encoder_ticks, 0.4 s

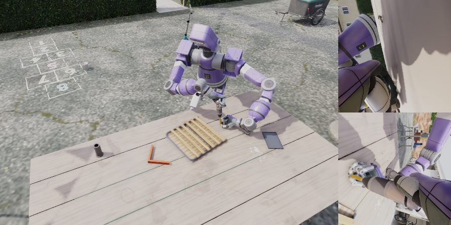R joints 94 3 -57 97 69 -62 -79, 483 233 172, 60 55 -59, -71 70 -6, 0, tips 71 93 79, 21 36 83, 4 38 72, -12 43 47. L joints 109 67 -110 84 -19 76 -14, 437 229 5, 38 -81 -45, 90 43 0, 0, tips 18 -41 106, 19 -54 107, 6 -45 63, -10 -43 56. Torso joints 309. Base. Camera 1595 383 1063, -69 -33 -64, -43 90 -1
3113,2077,1401,3153,2829,1341,1148,0,71,93,79,21,36,83,4,38,72,-12,43,47,3289,2816,800,2998,1833,2913,1884,0,18,-41,106,19,-54,107,6,-45,63,-10,-43,56,309,0,0,2048

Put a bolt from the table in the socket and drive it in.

3152,2037,1373,3121,2804,1306,1170,0,65,95,81,21,34,76,5,39,66,-13,45,46,3287,2814,800,2997,1833,2912,1883,0,19,-46,104,20,-49,105,6,-45,63,-10,-43,57,309,0,0,2048
